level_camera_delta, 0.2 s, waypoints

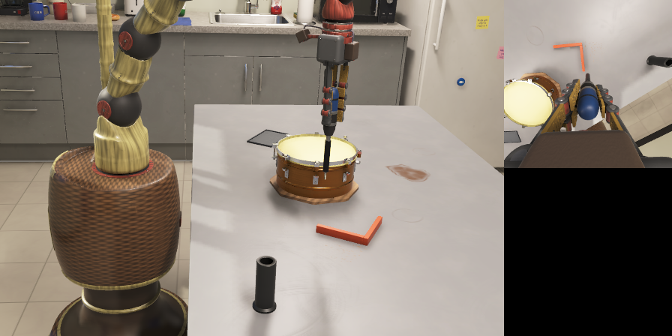R 188 378 1228, 1 100 -1, -50 0 -87, 30. Base. Camera 694, 1 39 92, 100 -3 0

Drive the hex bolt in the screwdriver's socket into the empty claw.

R522500547500500500470
